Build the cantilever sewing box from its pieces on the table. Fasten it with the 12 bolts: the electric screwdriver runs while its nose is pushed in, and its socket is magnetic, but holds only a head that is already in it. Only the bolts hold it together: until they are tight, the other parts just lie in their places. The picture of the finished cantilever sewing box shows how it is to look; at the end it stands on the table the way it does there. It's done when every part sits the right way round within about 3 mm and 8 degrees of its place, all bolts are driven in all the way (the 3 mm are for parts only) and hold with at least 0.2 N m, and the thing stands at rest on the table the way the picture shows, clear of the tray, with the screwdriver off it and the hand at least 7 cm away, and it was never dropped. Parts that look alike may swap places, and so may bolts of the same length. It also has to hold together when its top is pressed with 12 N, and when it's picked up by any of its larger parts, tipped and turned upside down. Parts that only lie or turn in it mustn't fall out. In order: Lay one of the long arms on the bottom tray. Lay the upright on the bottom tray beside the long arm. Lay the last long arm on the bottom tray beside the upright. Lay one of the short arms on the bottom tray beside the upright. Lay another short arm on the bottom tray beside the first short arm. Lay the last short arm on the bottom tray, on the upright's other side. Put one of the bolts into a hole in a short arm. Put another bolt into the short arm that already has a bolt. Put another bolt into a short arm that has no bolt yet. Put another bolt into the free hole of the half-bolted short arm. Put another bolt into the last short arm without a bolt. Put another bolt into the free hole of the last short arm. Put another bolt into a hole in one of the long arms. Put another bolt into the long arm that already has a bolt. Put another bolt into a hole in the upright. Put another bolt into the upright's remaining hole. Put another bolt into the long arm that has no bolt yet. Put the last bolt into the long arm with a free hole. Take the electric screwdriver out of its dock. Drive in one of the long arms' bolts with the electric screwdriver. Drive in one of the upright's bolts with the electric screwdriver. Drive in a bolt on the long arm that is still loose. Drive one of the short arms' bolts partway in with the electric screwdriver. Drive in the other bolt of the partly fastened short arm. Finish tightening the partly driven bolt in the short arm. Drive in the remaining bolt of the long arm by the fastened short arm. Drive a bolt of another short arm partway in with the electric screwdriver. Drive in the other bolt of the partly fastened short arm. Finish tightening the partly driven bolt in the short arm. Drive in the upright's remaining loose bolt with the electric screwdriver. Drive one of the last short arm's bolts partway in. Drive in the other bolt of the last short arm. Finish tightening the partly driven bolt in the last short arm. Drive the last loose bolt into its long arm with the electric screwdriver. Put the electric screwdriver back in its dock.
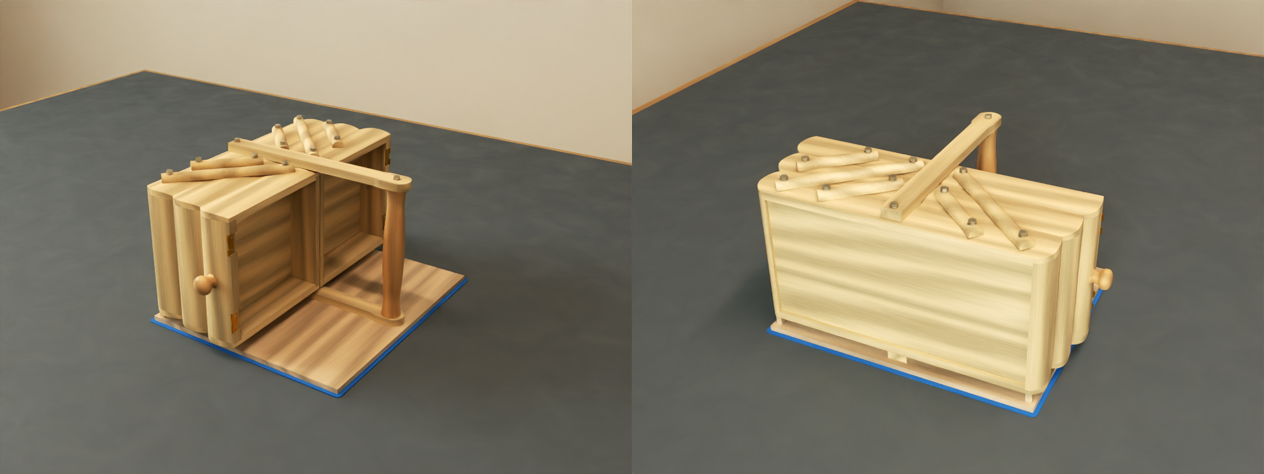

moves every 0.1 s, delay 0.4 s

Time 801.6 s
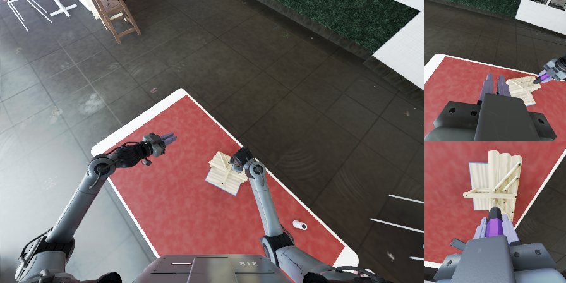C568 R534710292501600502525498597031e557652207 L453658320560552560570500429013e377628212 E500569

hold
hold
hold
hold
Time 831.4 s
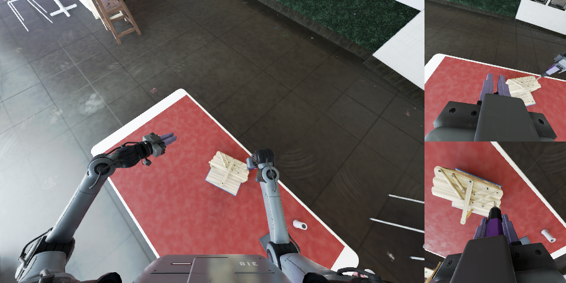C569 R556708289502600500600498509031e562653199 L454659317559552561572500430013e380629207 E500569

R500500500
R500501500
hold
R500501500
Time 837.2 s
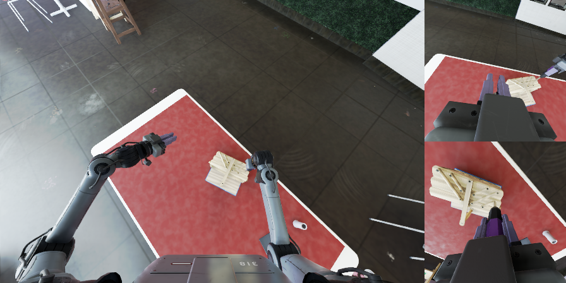C568 R555710290502600501600498507031e560652200 L453658320560552560570500429013e377628212 E500569

R500505498
hold
hold
hold
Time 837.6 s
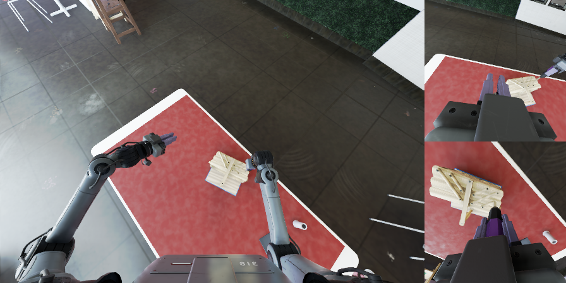C568 R555710290502600501600498507031e560652200 L453658320560552560570500429013e377628212 E500569

hold
hold
hold
hold
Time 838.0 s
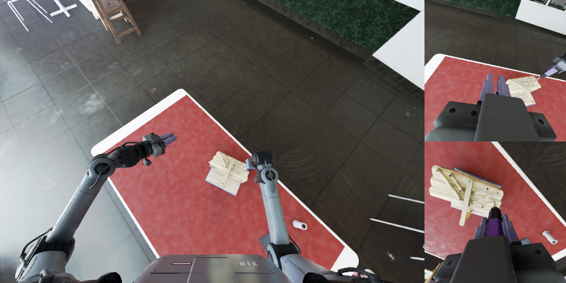C568 R555710290502600501600498507031e560652200 L453658320560552560570500429013e377628212 E500569

hold
hold
hold
hold
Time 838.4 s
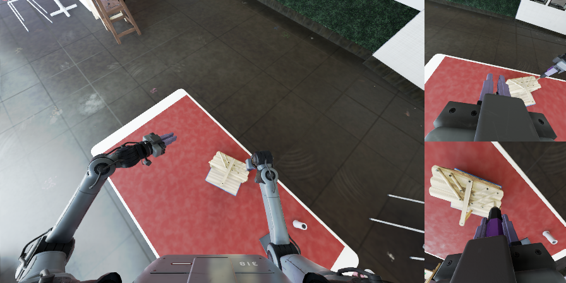C568 R555710290502600501600498507031e560652200 L453658320560552560570500429013e377628212 E500569

hold
hold
R500504498
hold
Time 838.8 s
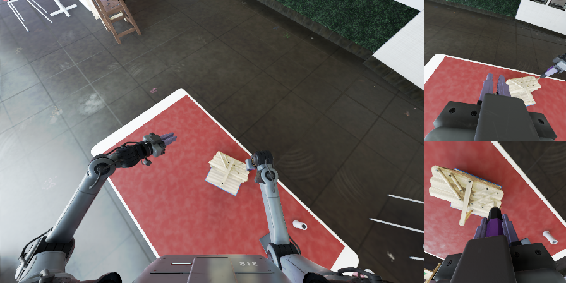C568 R555710290502600501600498507031e560652200 L453658320560552560570500429013e377628212 E500569

hold
R500504498
hold
R500504498
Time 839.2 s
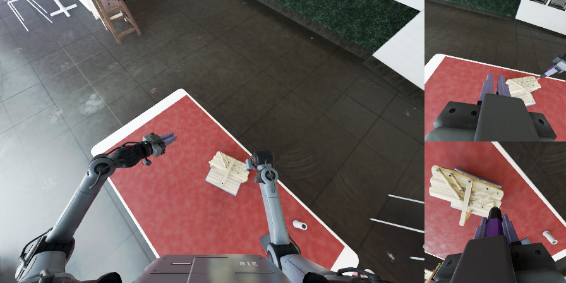C568 R555711290502600501600498507031e560652200 L453658320560552560570500429013e377628212 E500569

hold
hold
hold
hold
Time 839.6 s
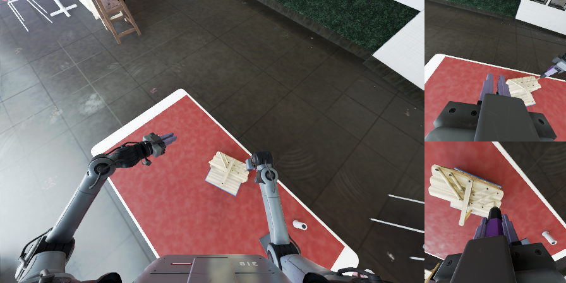C568 R555711290502600501600498509032e560652200 L453658320560552560570500429013e377628212 E500569

hold
hold
hold
hold
